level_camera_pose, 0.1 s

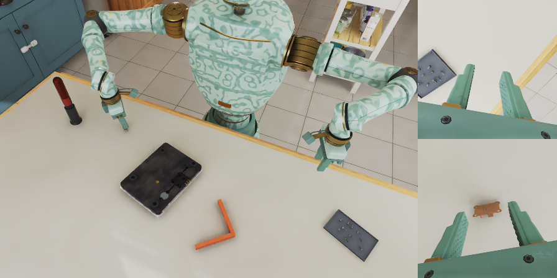R -302 858 780, 15 99 5, 34 0 -94, 54. L 380 729 508, 0 100 0, 8 0 100, 34. Base. Camera 1671, 3 78 63, 100 -4 0
R424715445515599505534500406054 L595682377500600500508500600034 B500500500

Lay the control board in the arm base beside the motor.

hold
